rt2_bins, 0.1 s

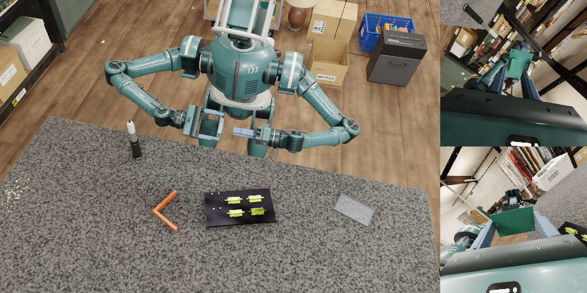R 417 -11 371, -1 100 -2, 87 0 -50, 80. L 411 55 355, 0 -100 -2, 50 -2 87, 32. Base. Camera 1270 151 1359, -61 -11 -79, -22 98 3

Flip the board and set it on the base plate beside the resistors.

0 128 128 128 128 128 128 77 127 123 128 128 128 128 180 128 128 128
